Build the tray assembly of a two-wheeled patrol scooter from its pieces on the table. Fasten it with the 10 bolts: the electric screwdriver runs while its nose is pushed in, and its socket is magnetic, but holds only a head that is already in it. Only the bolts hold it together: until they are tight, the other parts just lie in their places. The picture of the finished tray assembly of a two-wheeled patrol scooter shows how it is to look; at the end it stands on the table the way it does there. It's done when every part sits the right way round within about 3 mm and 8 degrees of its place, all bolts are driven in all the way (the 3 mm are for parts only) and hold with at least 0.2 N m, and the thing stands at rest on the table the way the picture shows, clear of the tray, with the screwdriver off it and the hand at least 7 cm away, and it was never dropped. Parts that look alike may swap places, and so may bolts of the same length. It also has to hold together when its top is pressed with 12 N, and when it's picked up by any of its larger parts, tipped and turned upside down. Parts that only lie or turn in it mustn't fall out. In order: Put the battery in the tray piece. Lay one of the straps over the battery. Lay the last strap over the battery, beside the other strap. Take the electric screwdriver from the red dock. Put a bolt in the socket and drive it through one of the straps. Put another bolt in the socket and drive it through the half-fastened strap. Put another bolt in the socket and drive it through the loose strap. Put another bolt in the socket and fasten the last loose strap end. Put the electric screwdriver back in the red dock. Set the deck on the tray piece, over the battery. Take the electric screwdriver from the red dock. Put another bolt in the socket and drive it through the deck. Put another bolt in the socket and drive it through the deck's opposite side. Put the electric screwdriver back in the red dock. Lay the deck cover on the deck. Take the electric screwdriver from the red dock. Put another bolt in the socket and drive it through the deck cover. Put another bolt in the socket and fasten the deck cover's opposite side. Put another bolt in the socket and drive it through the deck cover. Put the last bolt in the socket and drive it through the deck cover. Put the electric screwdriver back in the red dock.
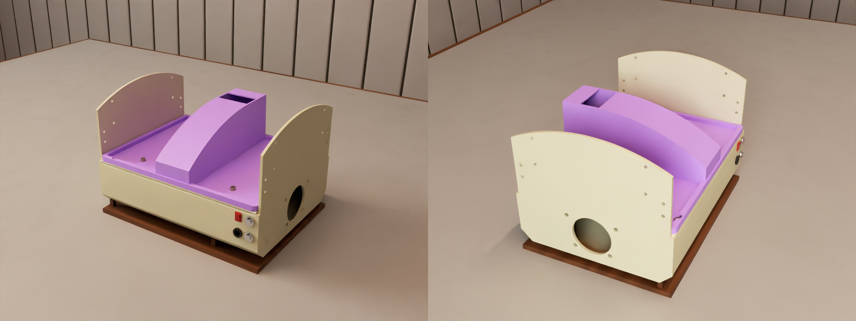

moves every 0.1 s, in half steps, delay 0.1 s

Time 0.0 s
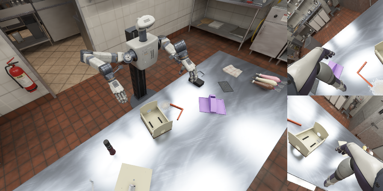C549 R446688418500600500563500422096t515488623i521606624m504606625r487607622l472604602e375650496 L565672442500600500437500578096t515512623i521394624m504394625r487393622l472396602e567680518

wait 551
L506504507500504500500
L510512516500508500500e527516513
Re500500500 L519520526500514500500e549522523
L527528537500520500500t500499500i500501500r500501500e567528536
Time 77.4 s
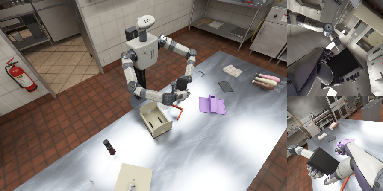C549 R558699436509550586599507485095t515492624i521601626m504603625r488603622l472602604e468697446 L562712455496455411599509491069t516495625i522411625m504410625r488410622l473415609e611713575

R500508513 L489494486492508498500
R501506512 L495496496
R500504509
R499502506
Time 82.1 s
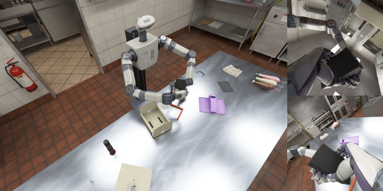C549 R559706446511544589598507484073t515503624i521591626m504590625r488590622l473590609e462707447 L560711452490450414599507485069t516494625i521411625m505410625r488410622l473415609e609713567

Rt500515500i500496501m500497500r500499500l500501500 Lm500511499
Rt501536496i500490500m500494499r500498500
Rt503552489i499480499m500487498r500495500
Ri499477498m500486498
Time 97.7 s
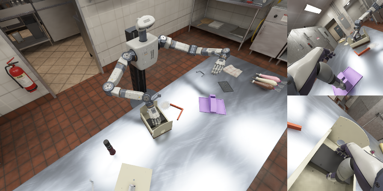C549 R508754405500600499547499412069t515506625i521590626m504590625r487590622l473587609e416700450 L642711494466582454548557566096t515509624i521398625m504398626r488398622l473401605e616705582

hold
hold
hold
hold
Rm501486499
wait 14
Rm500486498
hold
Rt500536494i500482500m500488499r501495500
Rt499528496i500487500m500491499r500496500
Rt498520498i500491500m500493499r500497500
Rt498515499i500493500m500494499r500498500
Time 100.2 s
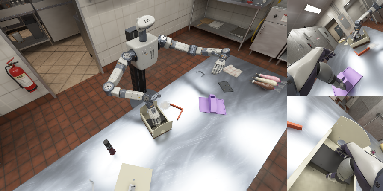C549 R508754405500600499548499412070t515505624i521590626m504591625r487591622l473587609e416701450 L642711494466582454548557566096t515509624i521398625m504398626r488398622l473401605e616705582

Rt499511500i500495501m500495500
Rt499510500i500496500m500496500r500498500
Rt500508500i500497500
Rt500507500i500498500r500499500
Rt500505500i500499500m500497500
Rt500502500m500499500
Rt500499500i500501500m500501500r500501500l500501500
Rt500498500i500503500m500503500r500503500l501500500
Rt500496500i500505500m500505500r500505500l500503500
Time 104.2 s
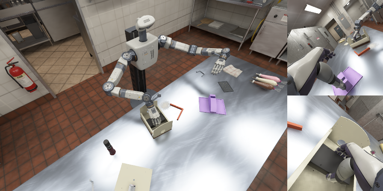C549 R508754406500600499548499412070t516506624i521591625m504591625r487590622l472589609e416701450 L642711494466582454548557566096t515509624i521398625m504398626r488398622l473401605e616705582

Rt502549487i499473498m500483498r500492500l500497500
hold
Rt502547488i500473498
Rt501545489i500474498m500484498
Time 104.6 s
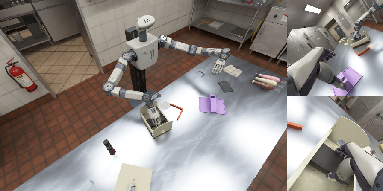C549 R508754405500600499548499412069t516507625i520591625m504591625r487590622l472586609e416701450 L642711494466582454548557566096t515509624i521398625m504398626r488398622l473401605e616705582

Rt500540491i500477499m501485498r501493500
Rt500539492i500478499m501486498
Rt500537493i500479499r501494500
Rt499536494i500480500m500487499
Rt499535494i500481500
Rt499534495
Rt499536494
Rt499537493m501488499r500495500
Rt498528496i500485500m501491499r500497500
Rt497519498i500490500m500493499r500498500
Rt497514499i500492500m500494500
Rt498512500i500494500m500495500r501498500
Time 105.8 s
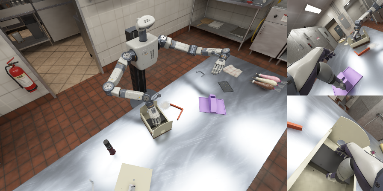C549 R508754405500600499548499412070t515506624i521591626m504591625r487591622l472586609e416701450 L642711494466582454548557566096t515509624i521398625m504398626r488398622l473401605e616705582

Rt498510500i501495500m500496500
Rt499509500i501497500
Rt499507500i500498500m500497500r500498500
hold
Rt500503500i500499500m500498500r500499500
Rt500501500i501500500m500499500r501500500
Rt500498500i500502500m500502500r500502500l500502500
Rt500496500i500504500m500504500r500505500l500504500
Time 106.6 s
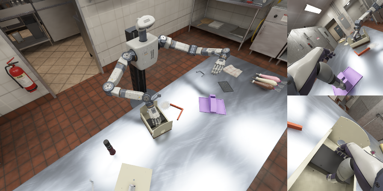C549 R508754405500600499548499412073t514503624i522592625m504591625r488591622l472587609e416701450 L642711494466582454548557566096t515509624i521398625m504398626r488398622l473401605e616705582

Rt500489500i500510500m500511500r500510500l500512496
Rt501489500i500509500m500510500r500509500l500513495
Rr500506500
Rm500502500
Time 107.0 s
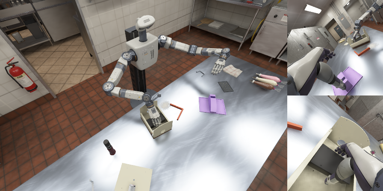C549 R508754405500600499548499412095t515492624i522602625m504602625r488601622l472599605e416701450 L642711494466582454548557566096t515509624i521398625m504398626r488398622l473401605e616705582

Rr500501500
Rt500501500
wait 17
Rt500507501i500494501m500495500r500494500l500495502
Rt500514501i500487501m500489500r500488500l500490504
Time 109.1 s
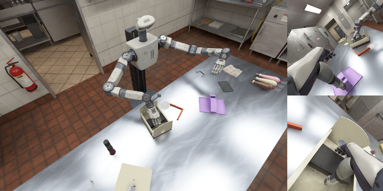C549 R508754405500600499548499412096t515492624i521602625m504603625r488602622l472600605e416701450 L642711494466582454548557566096t515509624i521398625m504398626r488398622l473401605e616705582

Rt500513500i500488500m500489500r500488500l500489504
Rt500509500i500491500m500488500r500489500l500494502
Rt500497500i500504500m500489500r500495500l499498500
Rt500516500i499494501m500498500r500499500l499504499
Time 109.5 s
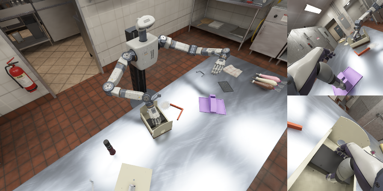C549 R508754405500600499548499412073t515502624i521590626m504590626r488590622l473585610e416701450 L642711494466582454548557566096t515509624i521398625m504398626r488398622l473401605e616705582

Rt501537496i499484500m500496499r500497500
Rt503552489i499474498m500493499r500495500
Rt502547489m500488498
Rt502547488i500473497m501485498l500499500
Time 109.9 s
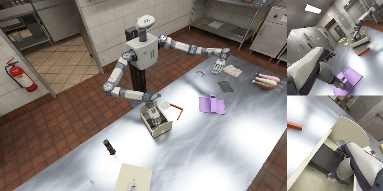C549 R508754406500600499548499412070t516506625i521591626m504591625r487590622l472589609e416701450 L642711494466582454548557566096t515509624i521398625m504398626r488398622l473401605e616705582

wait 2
Rt501546489
Rt501545490i499474498m500486499
Rt501543490i500475498m500487498
R500498500500500500500t500540492i500477499m500488499r501494500
hold
Rt500538493i500478499
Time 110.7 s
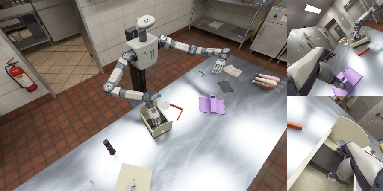C549 R508754405500600499548500412070t516506625i521591626m504591625r488590622l472588609e416701450 L642711494466582454548557566096t515509624i521398625m504398626r488398622l473401605e616705582

Rt499537493m501489499
Rt500540492m501488498
Rt500541492i499477499
Rt499537494i499480499m500489499r500495500
Rt498528497i500484500m500492500r500496500
Rt497519499i500489500m500494500r500497500
Rt498514499i500492500m500496500r500498500
Rt499511500i500494500
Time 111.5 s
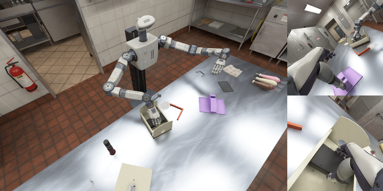C549 R508754405500600499548500412071t514505625i521590626m504591625r488591622l472588609e416701450 L642711494466582454548557566096t515509624i521398625m504398626r488398622l473401605e616705582

Rt500509500i500496500m500497500r500499500
Rt500507500i500497500m500498500
Rt500505500i500498500m500499500
Rt500504500r500499500
Rt500502500i500499500m500499500
Rt500499500i500501500m500501500r500501500
Rt500498500i500502500m500502500r500503500l500503499
Rt500496500i500504500m500505500r500505500l500505499
Rt500488500i500511500m500511500r500510500l500513495
Rt501490500i500509500m500509500r500509500
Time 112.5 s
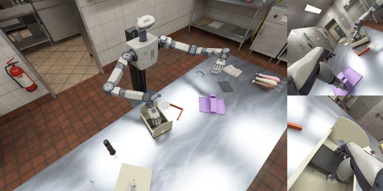C549 R508753405500600499548499412077t514501624i521593625m504594625r488594622l472590609e416700450 L642711494466582454548557566096t515509624i521398625m504398626r488398622l473401605e616705582

hold
hold
hold
hold
hold
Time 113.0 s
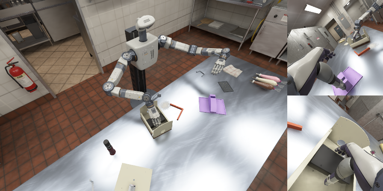C549 R508754405500600499548500412096t515491624i521602625m504602625r488603622l472601604e416700450 L642711494466582454548557566096t515509624i521398625m504398626r488398622l473401605e616705582

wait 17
Rt500505500i500498500m500496500r500495500l500496502
Rt500512500i500490500m500488500r500488500l500490504
Rt500512500r500488500l500490504
Rt500511500i500493499m500488500r500488500l500492503
Rt500506500i500493499m500489500r500490500l500492501
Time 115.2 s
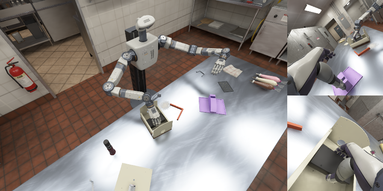C549 R508754405500600499548500412074t515503624i521592626m504592625r488592622l472591608e416700450 L642711494466582454548557566096t515509624i521398625m504398626r488398622l473401605e616705582

Rt500502500i500495500m500500499r500499500l500495501
R500500500t500519499i500495500m500498499r500499500l500501500
Rt501539495i499488500m500495499r500497500
Rt503553488i499478499m501488499r500494500
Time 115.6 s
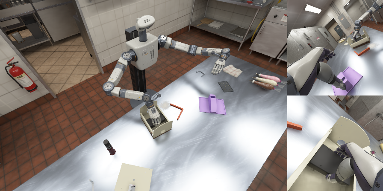C549 R508754405500600499548500412071t516504624i521590625m504590625r487590622l472588609e416700450 L642711494466582454548557566096t515509624i521398625m504398626r488398622l473401605e616705582

Rt502549488i499476499m501486499
Rt502549487i500473498m501483498l500498500
hold
Rr501492500l500498500
Rt501545489i500475498m501484498r501493500
Rt500541491i500477499m500485499
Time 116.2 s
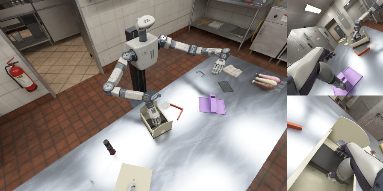C549 R508754405500600500548500412069t516507625i521591625m504591625r487590622l472587609e416700450 L642711494466582454548557566096t515509624i521398625m504398626r488398622l473401605e616705582

Rt500540492i500478499m500486499r501494500
Rt499538492i500479499
Rt499536493i500480499m501487498
Rt499535494m501487499
Ri500481500m501488499
Rt499535494
Rt498533495i500483500m500489499r500496500
Rt497524497i500488500m500492499r500497500
Rt497518499i500491500m500494500r500498500
Rt497514499i500493500
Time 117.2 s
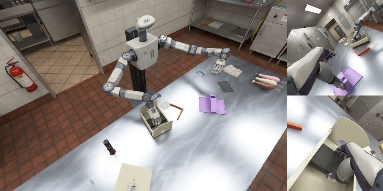C549 R508754405500600499548500412070t515506624i521591625m504591625r487591621l472587609e416701450 L642711494466582454548557566096t515509624i521398625m504398626r488398622l473401605e616705582

Rt498511500i500495500m500495500r501498500
Rt498510500i500496500m500496500
Rt499509500i500497500
Rt499508500r500498500
Rt499507500i500498500m500497500
Rt500504500i500499500m500498500r500499500
Rt500501500i500499500m500499500r501500500
Rt500498500i500502500m500502500r500502500l500501500
Rt500496500i500504500m500504500r500504500l500502500
Rt500490500i500509500m500510500r500509500l500509497
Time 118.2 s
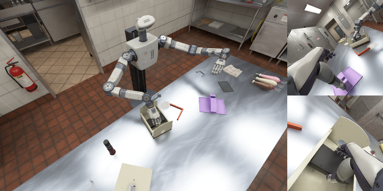C549 R508754405500600499548500412075t514502624i521592625m504592625r488592621l472587609e416701450 L642711494466582454548557566096t515509624i521398625m504398626r488398622l473401605e616705582

Rt500488500i500507501m500510500r500509500l500512496
Rt501492500r500507500
Ri500502500m500502500l500506498
Rl500503498
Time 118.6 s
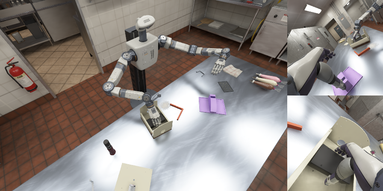C549 R508754405500600499548500412096t514491624i521601626m504602625r488602622l472598605e416700450 L642711494466582454548557566096t515509624i521398625m504398626r488398622l473401605e616705582

Rl500502499
hold
hold
hold
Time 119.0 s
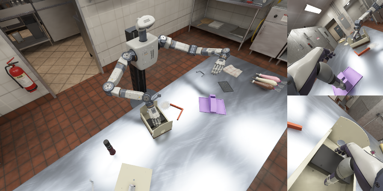C549 R508754405500600499548500412096t515491624i521601626m504602625r488603622l472601604e416700450 L642711494466582454548557566096t515509624i521398625m504398626r488398622l473401605e616705582

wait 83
R499498502
R499490502
R501480503
R499470502
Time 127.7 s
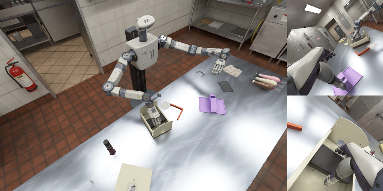C549 R508752406500600499548500412096t515491624i521601626m504602625r488603622l472602604e416700450 L642711494466582454548557566096t515509624i521398625m504398626r488398622l473401605e616705582

R499456502
R502440501
R506426501496500498500e503474495
R512416497489500495500
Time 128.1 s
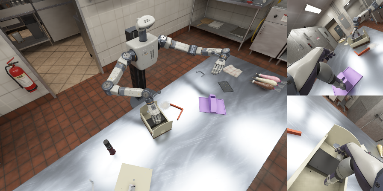C549 R508741406500600499548499412096t515491624i521601626m504602625r488603622l472602604e415698450 L642711494466582454548557566096t515509624i521398625m504398626r488398622l473401605e616705582

R520416496482502491500
R529424494473504487500
R537434493466506484500
R542440491457506478500
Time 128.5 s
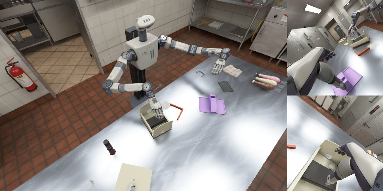C549 R514724404507598482545481413096t515491624i521601626m504602625r488603622l472602604e417694448 L642711494466582454548557566096t515509624i521398625m504398626r488398622l473401605e616705582

R544448492456506477500
R540458495461506479500e520510494
R533470496469504486500
R523480498480502491500
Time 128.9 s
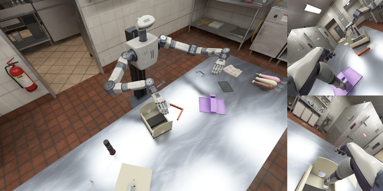C549 R523713401520586454536450422096t515491624i521601626m504602625r488603622l472602604e420696447 L642711494466582454548557566096t515509624i521398625m504398626r488398622l473401605e616705582

R513490500487502494500
hold
hold
hold
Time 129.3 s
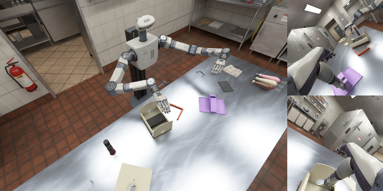C549 R525711401523582447533442425096t515491624i521601626m504602625r488603622l472602604e423697447 L642711494466582454548557566096t515509624i521398625m504398626r488398622l473401605e616705582

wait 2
B500500501
B500502510
B500506526
B500510543
B500511551
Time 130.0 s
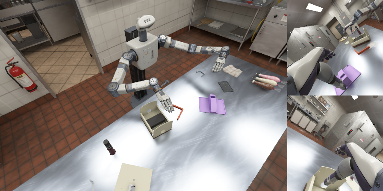C549 R535711404526582448537442427096t515491624i521601626m504602625r488603622l472602604e428697446 L647710503469582452545557569096t515509624i521398625m504398626r488398622l473401605e616705588

R505498504500500500500 B501510548
B501508536
B500504517
hold
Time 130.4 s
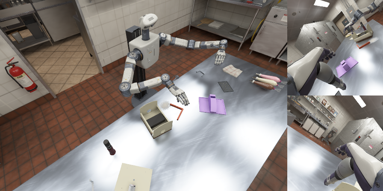C549 R561711416532582452546442433096t515491624i521601626m504602625r488603622l472602604e452697442 L660711529475582448535558574096t515509624i521398625m504398626r488398622l473401605e617705611

hold
hold
hold
hold
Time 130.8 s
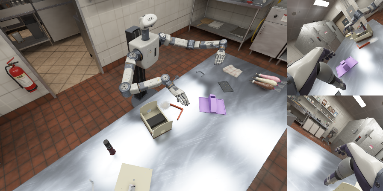C549 R560711415532582452546442432096t515491624i521601626m504602625r488603622l472602604e451697442 L659711528475582449535557574096t515509624i521398625m504398626r488398622l473401605e617705610

hold
hold
hold
hold
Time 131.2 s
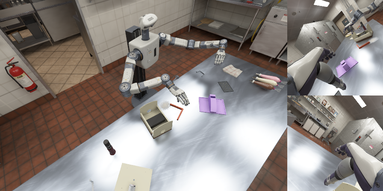C549 R560711416532582452546442432096t515491624i521601626m504602625r488603622l472602604e451697442 L659711528475582449535557574096t515509624i521398625m504398626r488398622l473401605e617705610

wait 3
Li498499500m500510500r500504500l499497499
Lt500502499i496498499m500535490r500527497l501512504
Lt500503499i495498499m501553467r501557474l505544498
Li496498499m502545453r502554454l507560474
Lm502523461r502532453l504543455
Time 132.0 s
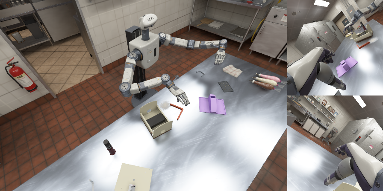C549 R560711416532582452546442432096t515491624i521601626m504602625r488603622l472602604e451697442 L659711528475582449535557574076t515511623i517395624m505444605r488443609l476431608e617705610

Lt500501500l502516459
Lm500501494l500500478
Lm500500498r500500494
Ll500500497
